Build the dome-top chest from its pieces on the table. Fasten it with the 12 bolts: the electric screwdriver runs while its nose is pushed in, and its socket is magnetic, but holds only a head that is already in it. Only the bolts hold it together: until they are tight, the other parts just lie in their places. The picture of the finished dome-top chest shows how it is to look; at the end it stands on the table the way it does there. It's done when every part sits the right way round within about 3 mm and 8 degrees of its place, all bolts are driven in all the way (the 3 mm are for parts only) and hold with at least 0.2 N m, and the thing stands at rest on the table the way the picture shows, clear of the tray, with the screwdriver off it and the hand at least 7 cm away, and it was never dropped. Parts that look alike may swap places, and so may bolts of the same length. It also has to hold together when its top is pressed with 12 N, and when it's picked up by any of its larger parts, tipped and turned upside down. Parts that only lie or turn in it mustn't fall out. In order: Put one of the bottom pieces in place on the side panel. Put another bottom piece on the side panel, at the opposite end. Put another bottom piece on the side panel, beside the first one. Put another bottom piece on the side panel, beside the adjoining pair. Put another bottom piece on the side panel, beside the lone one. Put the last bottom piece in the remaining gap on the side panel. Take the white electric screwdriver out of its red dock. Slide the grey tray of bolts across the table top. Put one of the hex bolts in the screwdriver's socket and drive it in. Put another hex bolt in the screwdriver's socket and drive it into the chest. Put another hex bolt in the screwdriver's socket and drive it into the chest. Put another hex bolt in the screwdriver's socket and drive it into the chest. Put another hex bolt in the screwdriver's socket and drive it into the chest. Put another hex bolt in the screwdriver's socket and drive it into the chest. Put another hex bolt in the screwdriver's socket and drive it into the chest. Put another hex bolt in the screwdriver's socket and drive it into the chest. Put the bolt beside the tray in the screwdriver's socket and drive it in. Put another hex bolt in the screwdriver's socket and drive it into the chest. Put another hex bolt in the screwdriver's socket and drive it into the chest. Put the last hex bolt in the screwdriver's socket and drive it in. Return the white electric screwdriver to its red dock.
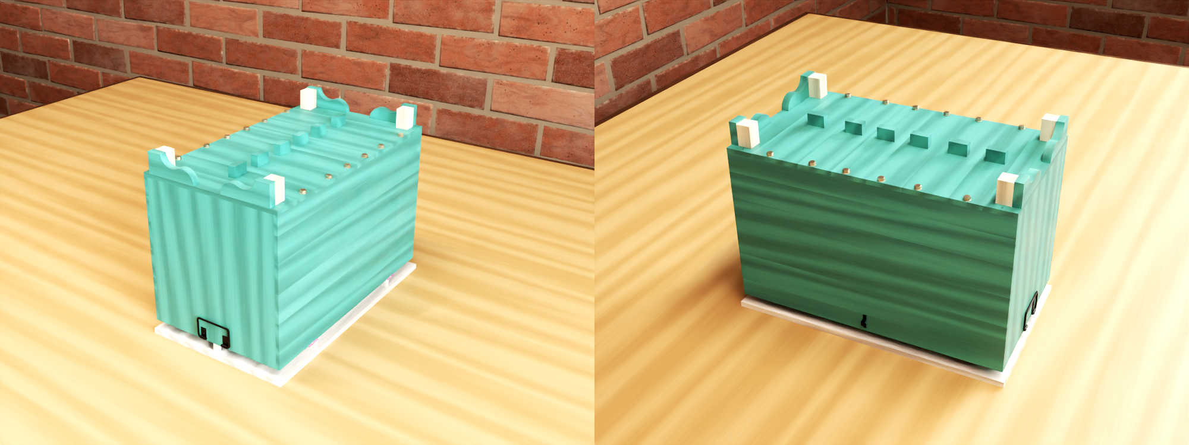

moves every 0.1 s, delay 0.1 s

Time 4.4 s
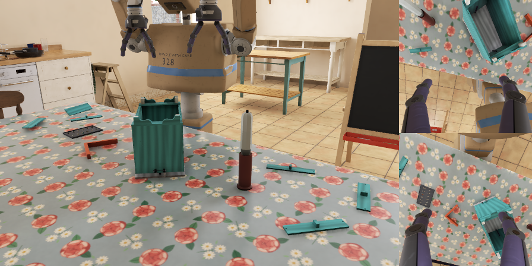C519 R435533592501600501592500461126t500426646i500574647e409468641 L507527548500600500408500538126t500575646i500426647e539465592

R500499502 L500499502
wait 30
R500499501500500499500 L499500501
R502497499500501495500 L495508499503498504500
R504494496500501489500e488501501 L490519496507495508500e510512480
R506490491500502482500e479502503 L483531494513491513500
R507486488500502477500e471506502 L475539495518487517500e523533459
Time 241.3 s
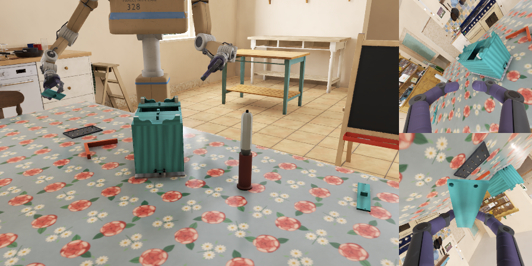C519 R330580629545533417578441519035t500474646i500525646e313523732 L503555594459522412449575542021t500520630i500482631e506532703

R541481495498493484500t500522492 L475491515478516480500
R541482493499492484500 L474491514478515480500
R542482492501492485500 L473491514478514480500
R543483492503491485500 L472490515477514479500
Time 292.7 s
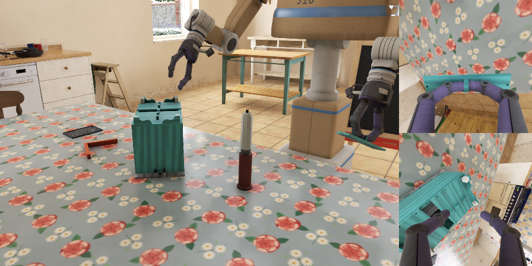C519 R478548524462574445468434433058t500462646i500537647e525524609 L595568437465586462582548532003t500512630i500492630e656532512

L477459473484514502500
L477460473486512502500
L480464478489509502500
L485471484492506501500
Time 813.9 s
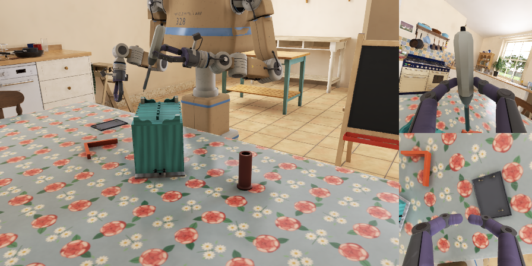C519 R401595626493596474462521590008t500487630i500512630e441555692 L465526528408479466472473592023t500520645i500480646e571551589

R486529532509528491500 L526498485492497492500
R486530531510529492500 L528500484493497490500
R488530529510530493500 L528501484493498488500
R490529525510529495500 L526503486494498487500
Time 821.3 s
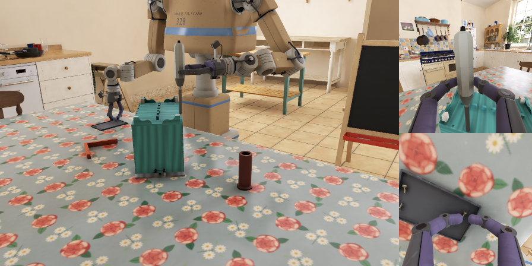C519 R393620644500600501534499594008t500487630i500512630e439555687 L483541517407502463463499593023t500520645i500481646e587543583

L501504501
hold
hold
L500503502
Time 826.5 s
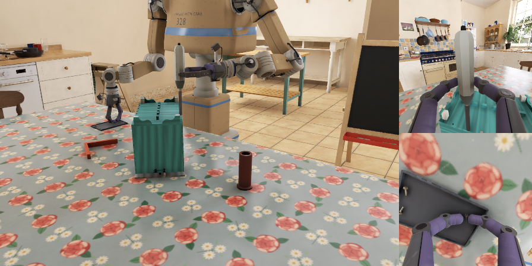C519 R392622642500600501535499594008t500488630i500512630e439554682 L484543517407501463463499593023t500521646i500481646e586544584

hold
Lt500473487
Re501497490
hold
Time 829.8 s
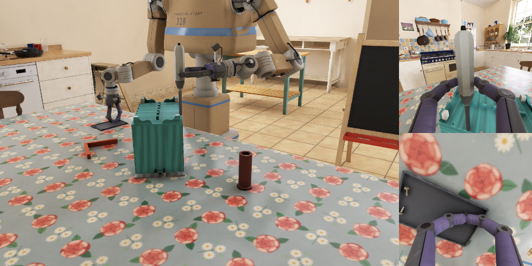C519 R392622642500600501535499594000t500493630i500507631e439553680 L483543517407501463463499593023t500521645i500481646e586544584

Rt500503498i500494497
R500497501t500504499
R500495501i500494497 Li500537480
R500491501t500505498i500493497
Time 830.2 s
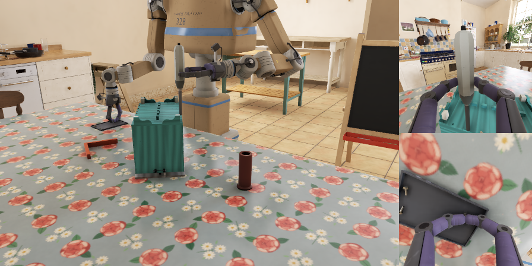C519 R392622642500600501535499594000t500492629i500506630e438553680 L483543517407501463463499593023t500521645i500481646e586544584

R500489501i500492495
R500491501
Ri500492495
hold
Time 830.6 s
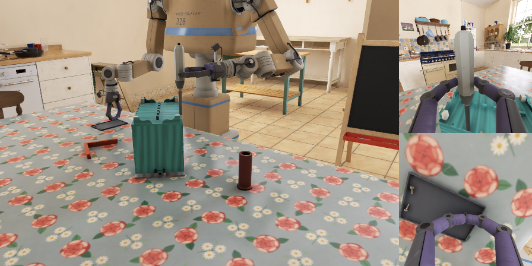C519 R392619642500600501535499594000t500493630i500506630e436554683 L483543517407501463463499593023t500521645i500481646e586544584

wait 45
Lt500472487
hold
hold
hold
hold
hold
hold
Li500537481
hold
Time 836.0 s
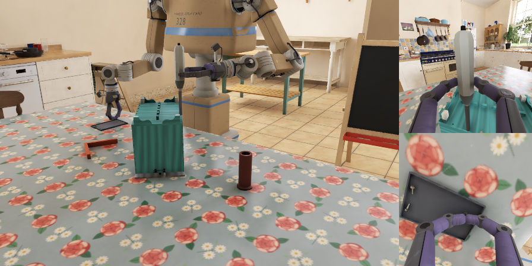C519 R392618642500600501535499594000t500493630i500506630e436554683 L483543517407501463463499593023t500521645i500481646e586544584

hold
Li500538480
Lt500473487
hold
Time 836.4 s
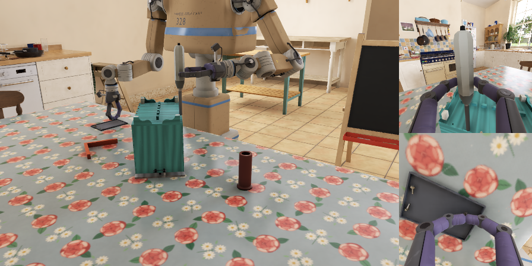C519 R392618642500600501535499594000t500493630i500506630e436554683 L483543517407501463463499593023t500520645i500480646e586544584

hold
hold
hold
hold
Rt500504498
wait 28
R500494500499498501500 L500501502501498499500
R501484499498494501500 L500493503501493499500
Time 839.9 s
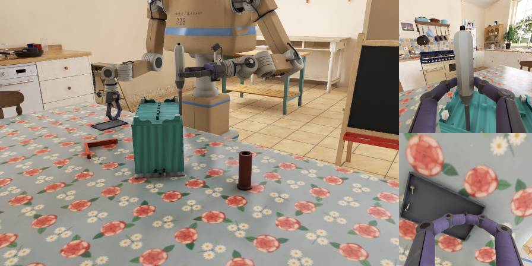C519 R392618642500600500534500594000t500493630i500506631e436554684 L483542517407502462462499593023t500520645i500480646e586544584

R502472497495487502500 L500485503500490499500i500538479
R505462492492479503500i500491494 L500479503t500474487
R508458486490472504500e487499520 L498473503502498502500i500539479
R511459481490469506500 L493475505507503504500
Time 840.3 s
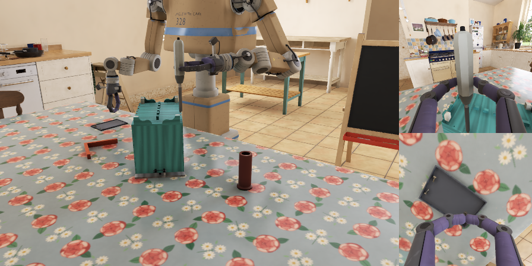C519 R393604638496599491508510599000t500493630i500506630e431554693 L483536517411503454454498589023t500520645i500480646e585546587

R513464477490468507500 L486477508510505506500
R513469476490469508500 L479482512512506506500
R513470474490468510500 L474486516513506506500
R514472472490469512500 L471489518513506506500
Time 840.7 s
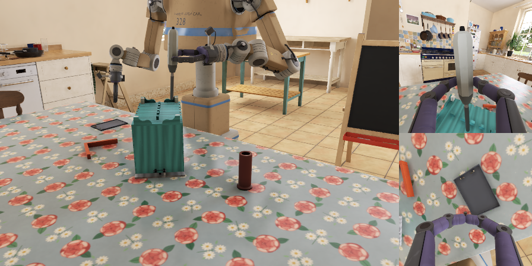C519 R399591628492596475463521591000t500493630i500506630e431554694 L475529521408502462462480590023t500519645i500480647e581546581

R515474471490469513500 L470491519512505506500t500475488i500540478
R516477470491470513500 L472492519511503506500
R517477468491470515500 L472493520511502505500
R517477468491472516500 L473494519511501505500i500539478
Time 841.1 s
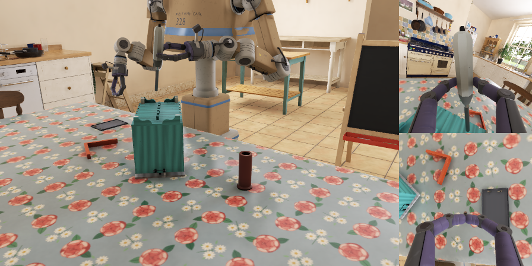C519 R405582615489590459425519563000t500493630i500506630e436555690 L463526528406500467469462587023t500519645i500480647e570549581

R518476467492473517500 L472495519512501505500
R518474465492473519500 L472495519512501505500
R518474463492473520500 L472496518511501504500
R519474462492474520500 L473497518511501504500
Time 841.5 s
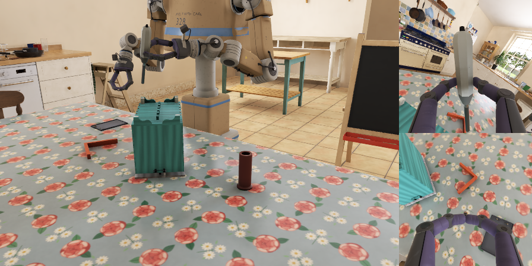C519 R412572600485582444404502528000t500493630i500506630e440555685 L451525535405499468473446580023t500519645i500480647e559552585

R520473460493475521500 L472499519512501504500
R519471461494479520500 L473499519512501505500
R517472465495482518500 L472500520512501505500
R512477475496488512500 L475503520512501505500
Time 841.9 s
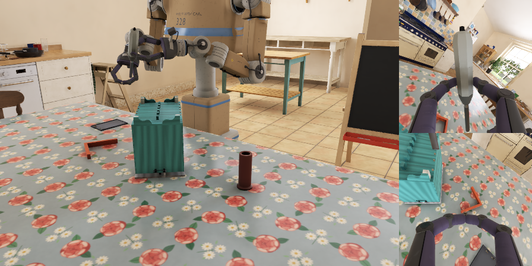C519 R419561584482572433403475498000t500493630i500506630e437553677 L439526542405498469479431569023t500519645i500480647e548554591

R507483485497493507500 L480506519511501504500
R504491494 L489507517507501502500
R502496499 L495506512503501501500
hold
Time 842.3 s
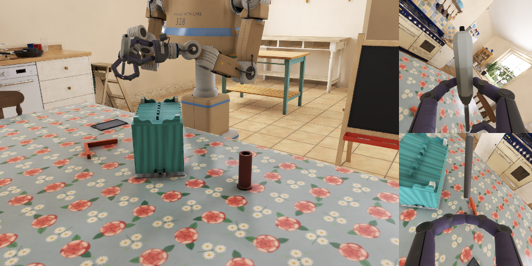C519 R420557579482569430405469493000t500493630i500506630e435552674 L433529549405498470482423562023t500519645i500480647e543554597

L500500502
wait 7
Li500540478
hold
hold
hold
Lt500476489
hold
hold
hold
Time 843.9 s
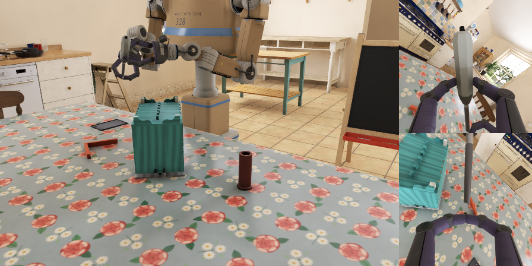C519 R420557579482569430405469493000t500493630i500506630e436552674 L433529549405498470482423562023t500519645i500480647e543554598

hold
Li500540477
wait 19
L501498502
L501500504
L500501506
L500502506
L500502505
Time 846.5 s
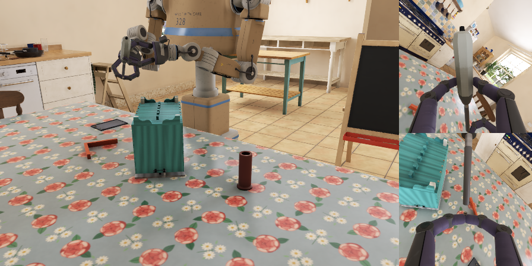C519 R421557579482569430405469493000t500493630i500506630e436552674 L433530550405498470482423562023t500519645i500480647e544554599

L500502505
R501498501 L500501504
hold
hold
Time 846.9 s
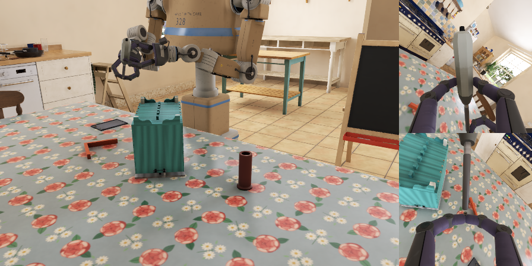C519 R420557579482569430405469493000t500493630i500506630e436552674 L433531551405498470482423562023t500519645i500480647e544555600

hold
hold
Li500540476
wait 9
L500498502t500476490
L500499503
L499500504
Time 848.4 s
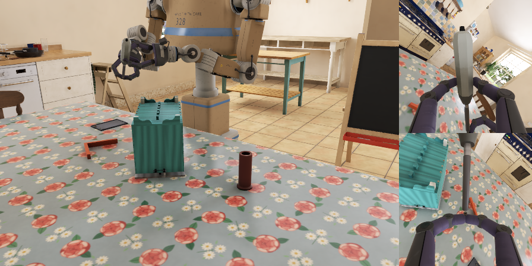C519 R421557579482569430405469493000t500493630i500506630e436552674 L433532552405498470482423562023t500520645i500480646e544555601

L499500504t500475489i500540476
L500500504
L500500504
L500501504
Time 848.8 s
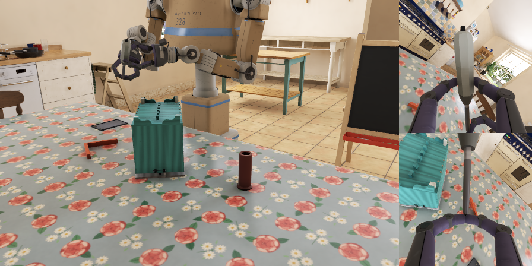C519 R420557579482570430405469493000t500493630i500506630e436552674 L432532553405498470482423562023t500520645i500481646e544555602

hold
hold
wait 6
Le493499508
hold
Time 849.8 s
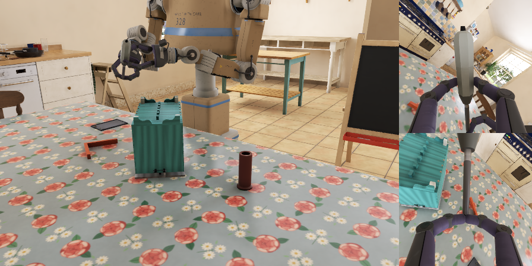C519 R420557579482570430405469493000t500493630i500506631e436552674 L432533553405498470483423562023t500520645i500481646e543555603

hold
L500499502
hold
hold
hold
hold
Li500539477
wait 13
Le504500493
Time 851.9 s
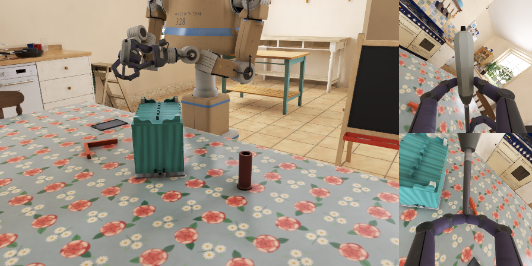C519 R420557580482570430405469493000t500493630i500506631e436552674 L432533553405498470482423562023t500520645i500481646e542555604

Le508500486
L501499502500499499500e509500484
L501498502501495495500
Rt500503498 L500497503503492491500
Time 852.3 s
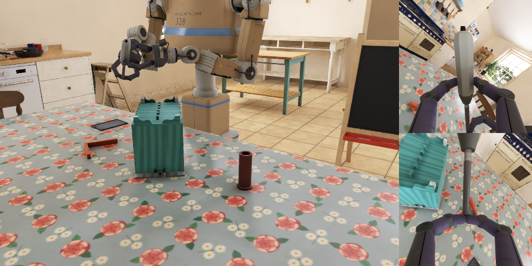C519 R420558579482570430405469493000t500493630i500506631e436552674 L432533553405499469481423561023t500520645i500481646e545555601

L500497504504490489500
L500497504504491490500
L500498503502496495500
L500499501499502501500
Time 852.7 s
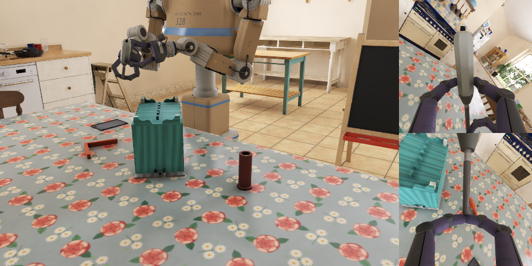C519 R420557580482569430405469493000t500493630i500506630e436552674 L432532553410513458464424554023t500520645i500481646e538554608

R502498500 L501501499497507508500
L502501499496511512500e517502481
L502501500495513514500
L501501501495513514500
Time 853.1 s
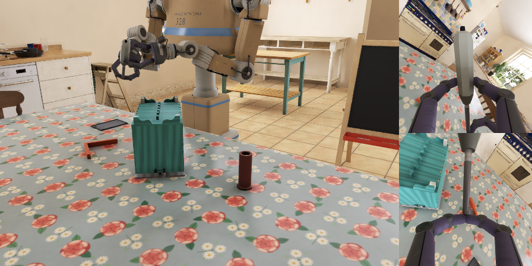C519 R421557579482569430405469493000t500493630i500506630e436551674 L432533553406501467478423560023t500520645i500481646e544555601

L501501501495512513500
L501501500495511512500
R501499501 L501499500497507508500
hold
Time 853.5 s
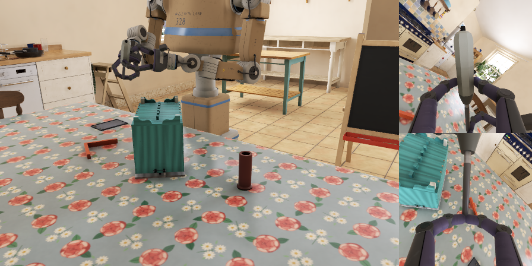C519 R421557579482569430405469493000t500492630i500506630e436551674 L432533553403484482500426567023t500520645i500481646e547554595

L500498501500501501500
L500498501
hold
hold
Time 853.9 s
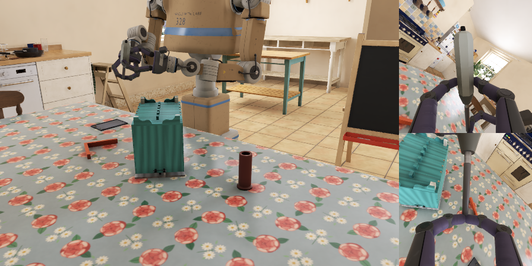C519 R421557579482569430405469493000t500492630i500506630e436551675 L432533553403481485504426567023t500520645i500481646e547554593

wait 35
Ri500492494
Rt500502499i500496497
Rt500499500i500501500
Rt500497500i500503500
Rt500495500i500505500
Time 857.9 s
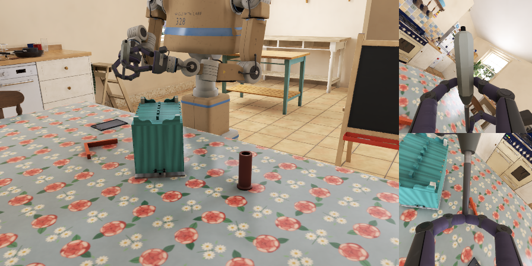C519 R421557579482569430405469493000t500492630i500506630e436551674 L432533553403481485504426567023t500520645i500481646e547554593

Rt500495500i500507500
hold
hold
hold
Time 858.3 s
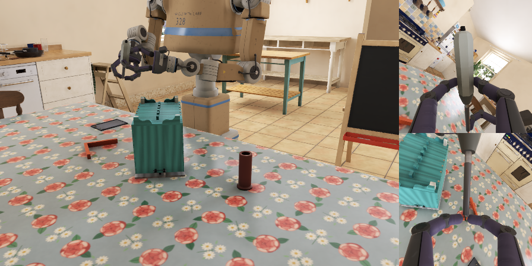C519 R421557579482569430405469493008t500487630i500512630e436551674 L432533553403481485504426567023t500520645i500481646e547554593

R498503506500503497500 L502495499
R494510513500507493500 L504492495
R489516521501513487500 L505490491497498499500
R485519527502519482500 L505491489494494497500
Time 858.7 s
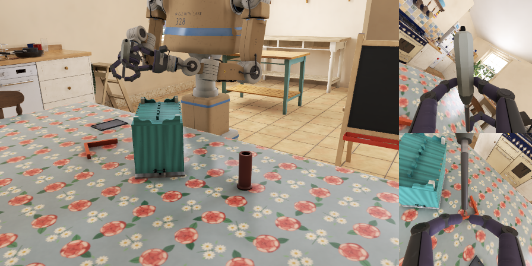C519 R419560582483571432403475499010t500487630i500513630e440553677 L433532551403481484504426567023t500520645i500481646e548554592

R481520529503523478500 L505492487491492496500
R479519527503525478500 L505493485491491496500
R480517524503526478500 L506494483490490495500t500474488
R480516522504526480500 L506494483490490495500
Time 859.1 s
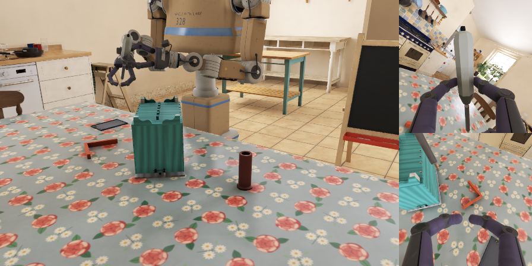C519 R411569593485578440405504530010t500487630i500513630e444554679 L435529545404484476492435575023t500520645i500481646e548554592

R480515521504526481500 L507495483490491494500
R480514520504527481500 L507494482491491494500
R481513519505528482500 L507495482491491494500
R480514519505528482500 L507496482491491493500
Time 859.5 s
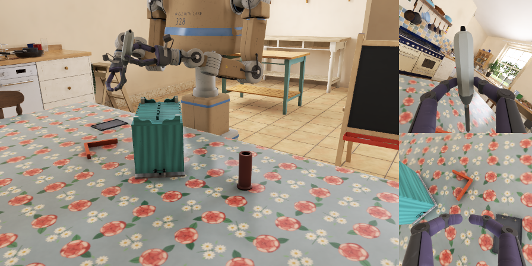C519 R403575602487585449427526563010t500487630i500513630e438553679 L438528537407488465476447581023t500520645i500481646e548553591

R480514518505528483500 L507497483490491493500
R482515517505529484500 L507497482490491493500
R482514516505530486500 L507498482491491492500
R482514515505530486500 L506498483492492492500
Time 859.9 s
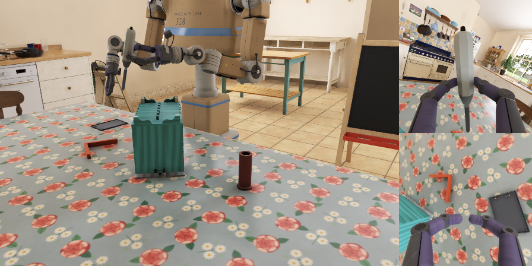C519 R395582608490591461466534588010t500487630i500513630e432552679 L441528529411493455461461584023t500520645i500481646e547553589

R481514514506530487500 L507498484491492492500
R481515514506530488500 L507499484491492492500
R481515514506531489500 L507500484491492491500
R483515513506531490500 L506500485492492491500
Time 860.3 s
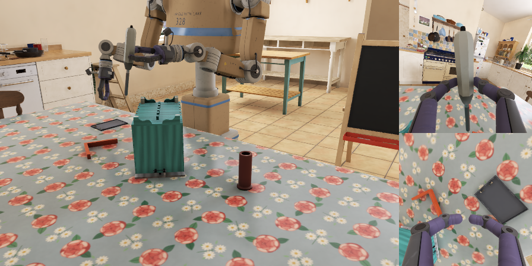C519 R387589614492596472512529595010t500487630i500513630e426550676 L443528521416497446448477582023t500520645i500481646e546552588

R484517513507531491500 L505501486492492491500
R484518513507531491500 L504502488492492491500e494498496
R484520512507532492500 L503505492493493491500i500539478
R484522510507533493500e500489475 L502508495495495493500
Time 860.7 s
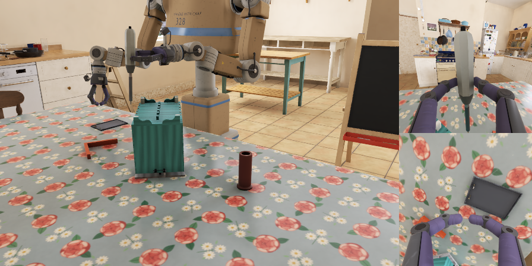C519 R381595618495598483550517585010t500487630i500513630e423547672 L445530516421501438438491578023t500520645i500481646e545552587

R486525509507532495500 L502509498497497496500
R488528509508532496500 L501509500
R491530507508530497500 L501507501
R494532504507526498500
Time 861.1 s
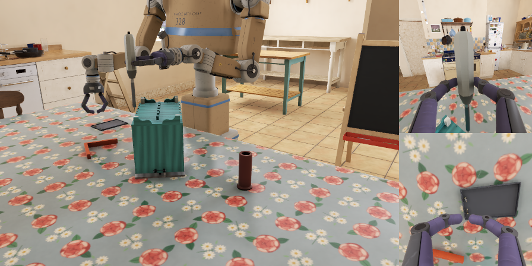C519 R374608622500600496587502549010t500487630i500513630e423540658 L446535514425503434434500575023t500520645i500481646e544552588

R498527502505517500500
R500521501502509501500
R501511501
R501504501
